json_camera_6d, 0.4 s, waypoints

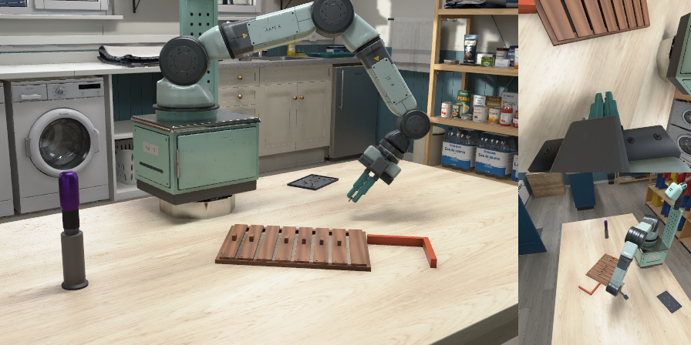R 233 57 1556, -62 77 13, -77 -63 9, 6. Camera 1243, 1 -97 -24
{"arm": {"position": [0.233, 0.057, 1.556], "rotation": [-0.154, 0.049, -0.987, -0.770, -0.632, 0.088], "gripper": 0.006}}

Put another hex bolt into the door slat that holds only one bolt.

{"arm": {"position": [0.171, 0.092, 1.414], "rotation": [-0.181, 0.411, -0.894, -0.826, -0.556, -0.089], "gripper": 0.000}}
